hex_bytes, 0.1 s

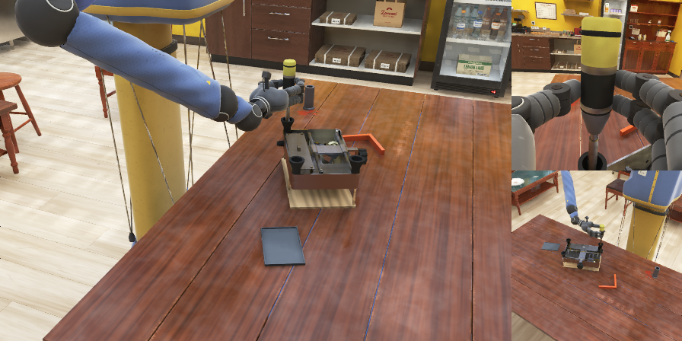R 99 495 1423, 45 -1 89, 89 0 -45, 31, tips 0 -27 176, 15 27 178, -15 27 178. Base. Camera 757, 0 48 87, 100 -1 0

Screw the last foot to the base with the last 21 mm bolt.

7E6800800800800800E53800800800800800800800800800800800800
